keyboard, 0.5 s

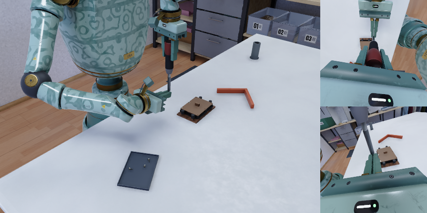R 25 570 936, 65 20 73, 75 0 -67, 2. L 32 418 945, 0 100 0, -62 0 78, 34. Base. Camera 1446, 0 55 83, 100 0 0

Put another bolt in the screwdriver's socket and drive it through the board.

R> z11 L> a1 f1 x10
